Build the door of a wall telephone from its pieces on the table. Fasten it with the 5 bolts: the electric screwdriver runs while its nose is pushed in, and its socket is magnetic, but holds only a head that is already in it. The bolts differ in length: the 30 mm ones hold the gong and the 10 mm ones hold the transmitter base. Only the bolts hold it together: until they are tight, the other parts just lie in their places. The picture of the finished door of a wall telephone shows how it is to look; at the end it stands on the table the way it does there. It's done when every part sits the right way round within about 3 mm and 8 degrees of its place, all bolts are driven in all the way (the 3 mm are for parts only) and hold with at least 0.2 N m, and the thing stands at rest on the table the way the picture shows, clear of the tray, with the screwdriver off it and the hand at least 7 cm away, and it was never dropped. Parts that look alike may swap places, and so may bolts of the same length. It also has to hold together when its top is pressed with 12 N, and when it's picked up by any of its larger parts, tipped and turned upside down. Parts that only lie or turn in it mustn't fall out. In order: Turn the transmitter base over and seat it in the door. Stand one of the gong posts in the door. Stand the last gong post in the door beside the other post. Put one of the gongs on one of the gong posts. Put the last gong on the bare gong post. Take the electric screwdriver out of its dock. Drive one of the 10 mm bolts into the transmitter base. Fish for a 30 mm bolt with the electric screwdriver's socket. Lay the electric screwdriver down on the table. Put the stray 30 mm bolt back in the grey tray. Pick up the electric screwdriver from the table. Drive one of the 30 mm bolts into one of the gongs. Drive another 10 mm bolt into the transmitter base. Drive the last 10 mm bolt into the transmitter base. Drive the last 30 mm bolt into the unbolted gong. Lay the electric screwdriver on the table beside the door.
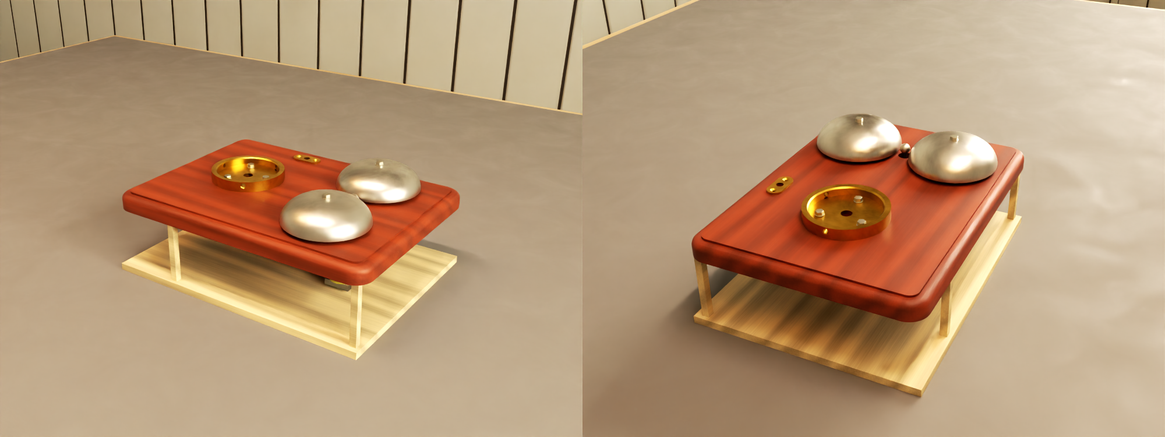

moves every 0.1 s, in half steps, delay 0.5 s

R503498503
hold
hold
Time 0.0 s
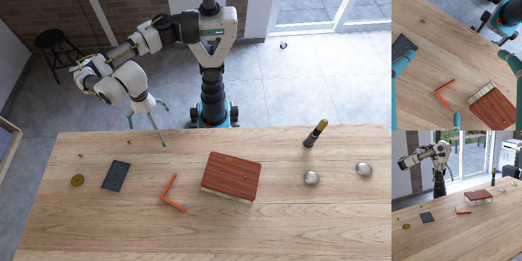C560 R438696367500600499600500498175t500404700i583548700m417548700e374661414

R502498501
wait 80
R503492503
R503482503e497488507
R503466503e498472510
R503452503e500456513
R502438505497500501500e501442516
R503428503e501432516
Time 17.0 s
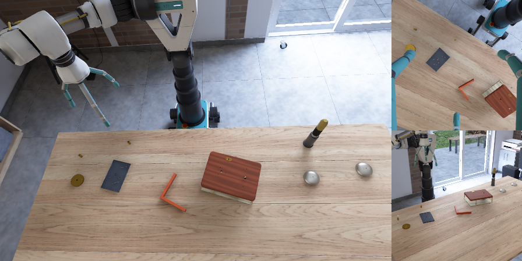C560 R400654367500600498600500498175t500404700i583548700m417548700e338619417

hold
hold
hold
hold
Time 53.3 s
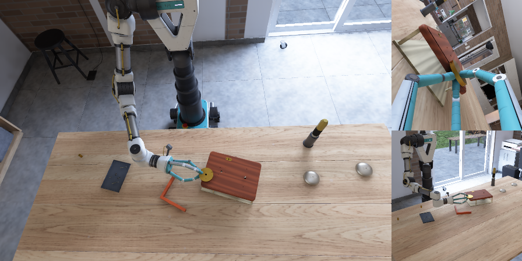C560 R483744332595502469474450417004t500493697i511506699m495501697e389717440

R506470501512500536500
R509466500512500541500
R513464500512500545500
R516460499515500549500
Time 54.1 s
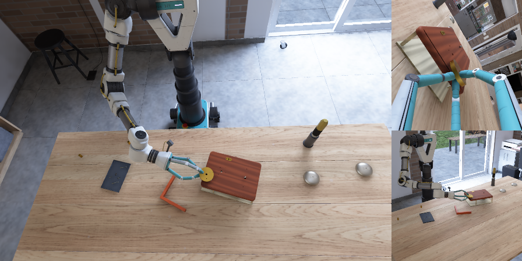C560 R483741332592525470485452414004t500493697i511506699m495501697e376711436

R534460489521502565500
R538458489520500566500
R540458490519500568500
R542456491519498568500
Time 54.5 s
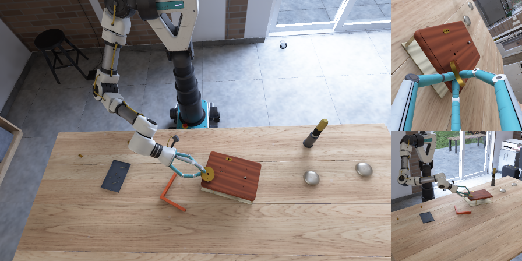C560 R485736332579555474500458409004t500493697i510506699m495500697e373703426

R536454492515494564500
R528454495511486558500t500507498m511496496
R514458504503474546500i487491495
R498464514498462534500
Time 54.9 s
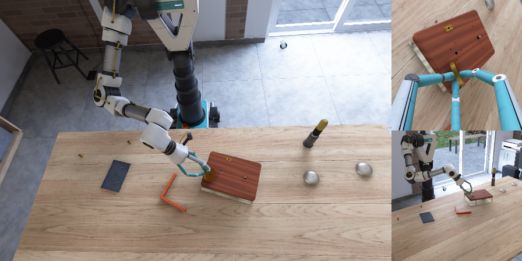C560 R488732331555582482512471405004t500493697i510506699m495500697e383693409

R483472523494452523500
R470478528491444516500i487492494
R466488531490438513500
R462494531491436511500
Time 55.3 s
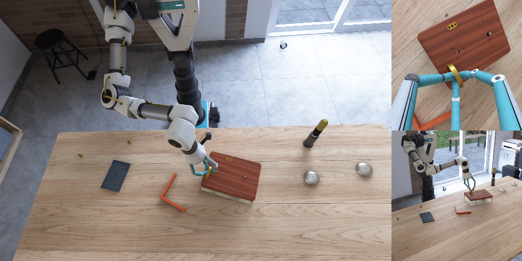C560 R492726330524597491524485404002t500493697i508505698m495500697e402677393

R463502534491436511500e453488501
R465506533491436511500
R467512533493436510500
R468516532493436510500
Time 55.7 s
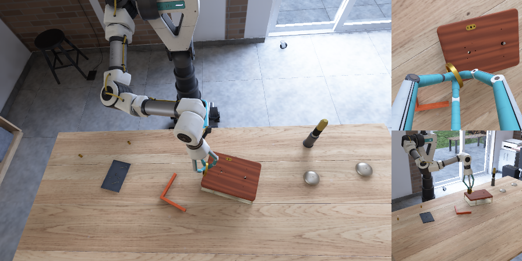C560 R488722333513599492550487415001t500493697i508505699m495500697e406670389

R467520529495436511500
R468522527495436511500
R470526528495436511500
R470528526495436511500
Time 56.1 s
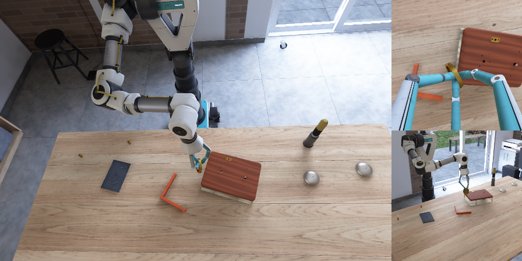C560 R481722337509599491578487439001t500493697i508505699m495500697e398668390

R472532527495436511500
R473534525494436513500
R476536524494436513500
R478536523495438511500
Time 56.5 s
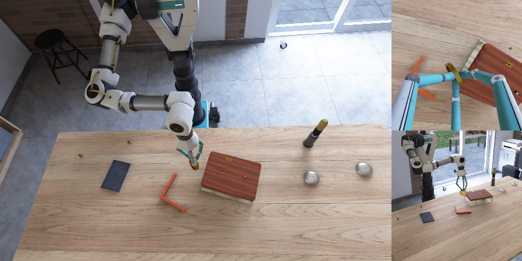C560 R476726341507599490595491471001t500493697i508505699m496500697e392667391

R481538522495442511500
R483538523491450511500e477498507
R487538523484460510500
R491538524479472508500
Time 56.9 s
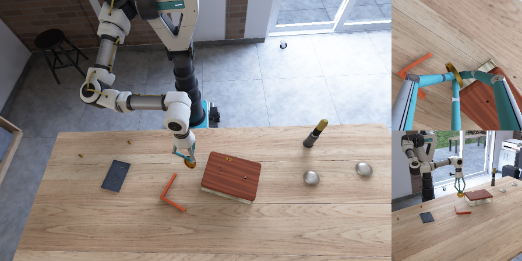C560 R471732345504599489600497507001t500493697i508505699m496500697e387667392

R496536529473484505500
R499534530468492503500
R501530531462498502500
R503526532458498501500
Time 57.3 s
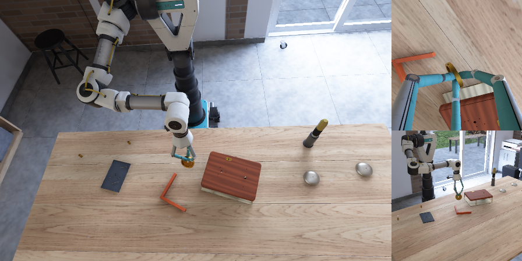C560 R468738348502599486592504538001t500493697i508505699m496500697e383668393

R504522535456500500500
R502520534454500499500
R502520534453500501500
R502520534453500501500
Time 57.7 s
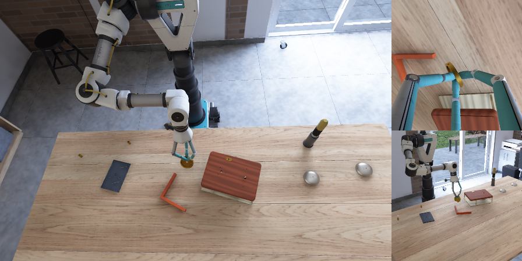C560 R467744351500596472588513546001t500493697i508505699m496500697e380670396

R503518532458500501500
R505516528462500500500
R503514523469500501500
R503510517476500500500
